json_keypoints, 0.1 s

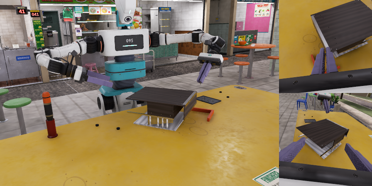R 488 -264 239, 20 91 -36, 98 -21 0, 128. L 593 225 200, 23 -64 -73, -93 -37 4, 6. Base. Camera 1543 -577 500, -87 40 -29, 42 91 -4
{"right": {"points": [464.2, -373.1, 282.0, 415.8, -248.0, 238.6, 560.4, -279.4, 239.1]}, "left": {"points": [566.0, 302.2, 287.9, 581.0, 220.0, 200.8, 605.2, 229.7, 199.8]}, "base": [0.0, 0.0, 0.000]}

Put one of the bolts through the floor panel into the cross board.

{"right": {"points": [464.5, -373.1, 281.3, 416.2, -248.0, 237.9, 560.8, -279.5, 238.4]}, "left": {"points": [586.8, 267.5, 279.0, 609.4, 174.9, 205.4, 628.4, 182.3, 204.8]}}
